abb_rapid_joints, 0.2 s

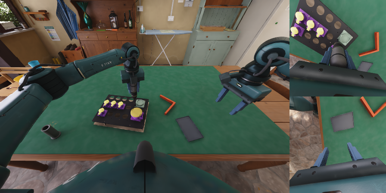R joints 76 74 -61 119 -86 105 -60, 369 -332 243, 0 0 -100, 97 26 0, 60. L joints 85 17 -80 76 -97 97 -107, 527 62 188, 1 1 -100, 26 -97 -1, 35. Torso joints 370. Base. Head 0 44. Camera 111 0 542, 72 0 -70, 0 -100 0
T_ROB_R: MoveAbsJ [75.8,73.7,-60.8,119.3,-85.7,105.3,-60.1], vmax, fine, tool0;
T_ROB_R: g_MoveTo 60.1;
T_ROB_L: MoveAbsJ [84.9,17.1,-80.0,75.8,-97.2,97.3,-107.3], vmax, fine, tool0;
T_ROB_L: g_MoveTo 35.2;
Set_torso [369.8];
Set_base [0.0,0.0,0.0];
Set_head [0.0,44.1];

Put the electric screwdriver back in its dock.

T_ROB_R: MoveAbsJ [75.8,73.9,-60.8,119.5,-85.6,105.3,-60.1], vmax, fine, tool0;
T_ROB_L: MoveAbsJ [86.0,17.4,-79.3,76.1,-96.3,98.4,-107.2], vmax, fine, tool0;
T_ROB_L: g_MoveTo 25.5;
Set_base [0.0,-0.1,0.0];
